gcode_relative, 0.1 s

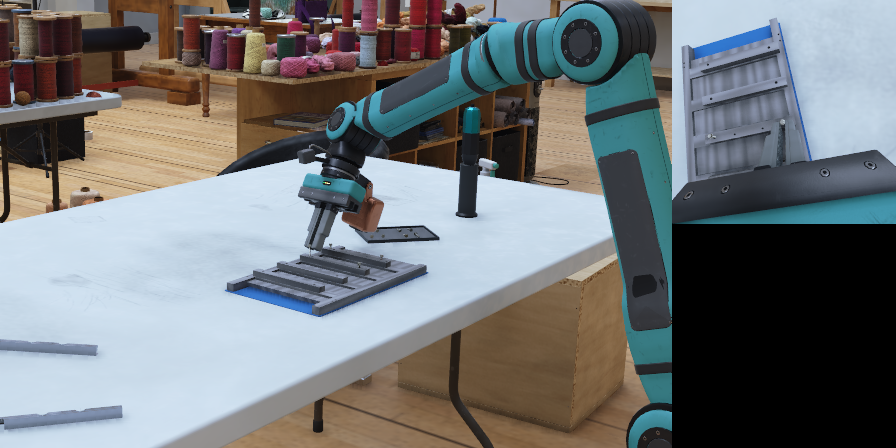R 763 -42 45, 2 51 -86, 100 -6 -1, 6. Base. Camera -322 1526 572, 54 -81 -25, -83 -56 2

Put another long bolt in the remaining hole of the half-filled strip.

G91 G1 X0.1 Y0.0 Z-1.7 A0.0 B0.0 C0.0 S0.4
